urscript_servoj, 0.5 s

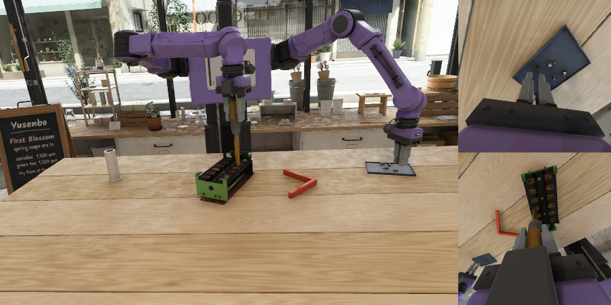R joints 107 26 81 95 -41 -106 138, 486 -46 240, 0 0 -100, -59 -81 0, 30. L joints 122 28 -14 77 9 -47 84, 507 508 40, 0 0 -100, -98 -18 0, 12. Torso joints 723. Base. Camera 1412 -186 475, -93 12 -35, 14 99 -6
servoj([1.8739, 0.4466, 1.4159, 1.6583, -0.7179, -1.8529, 2.4024]) # right
rq_move(174) # right
servoj([2.1222, 0.4968, -0.2454, 1.3483, 0.1581, -0.8179, 1.4594]) # left
rq_move(223) # left
set_torso([0.723])
set_base([0.000, 0.000, 0.0000])

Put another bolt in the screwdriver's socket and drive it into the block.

servoj([1.8685, 0.4466, 1.4121, 1.6592, -0.7274, -1.8440, 2.3979]) # right
rq_move(255) # right
set_base([0.000, 0.000, -0.0002])
